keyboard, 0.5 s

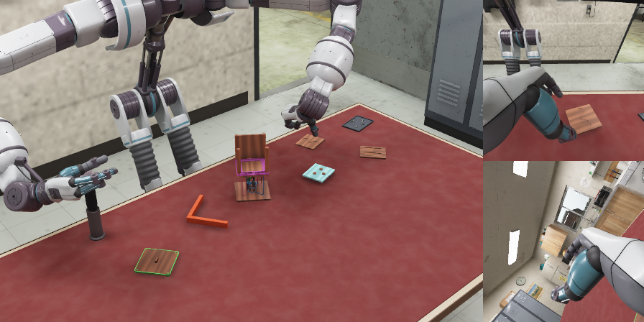R -372 858 1420, 86 -25 45, 42 -16 -89, 53, tips 21 8 153, 22 108 155, 8 54 93. L 201 1090 2049, 30 86 41, 81 0 -59, 56, tips 21 -6 154, 22 -110 155, 8 -54 92. Base. Camera 1180, -1 51 86, 100 2 0

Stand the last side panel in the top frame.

L> d1 f12 w1 x1
